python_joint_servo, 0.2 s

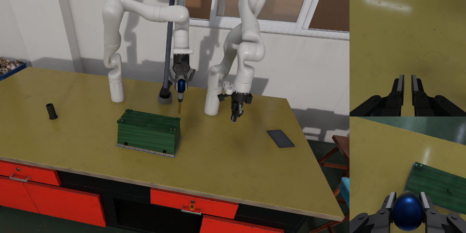R joints 34 38 -63 72 57 83 103, 389 154 337, 40 12 -91, 27 -96 0, 35. L joints -42 18 -36 103 12 62 82, 432 422 232, 0 0 -100, -99 -17 0, 11. Camera 1310 262 809, -81 -11 -58, -17 98 5
right.servo_j([0.589, 0.665, -1.092, 1.249, 0.999, 1.445, 1.793])
right.gripper.move(0.035)
left.servo_j([-0.729, 0.322, -0.629, 1.801, 0.211, 1.087, 1.424])
left.gripper.move(0.011)

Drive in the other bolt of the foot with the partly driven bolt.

right.servo_j([0.699, 0.687, -1.002, 1.149, 0.994, 1.551, 1.618])
right.gripper.move(0.025)
left.servo_j([-0.729, 0.321, -0.629, 1.802, 0.211, 1.085, 1.425])
